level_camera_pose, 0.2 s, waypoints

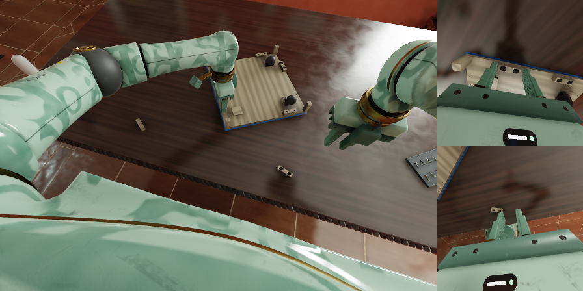R 277 396 201, 0 100 1, 96 0 -29, 24. L 9 529 425, -1 100 0, -24 0 97, 54. Base. Camera 1321, 0 90 44, 100 0 0
R569599300500600501596500471024 L502632356499600500476500597054 B500500500

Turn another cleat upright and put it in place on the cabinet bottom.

L497628355499600500486500599054
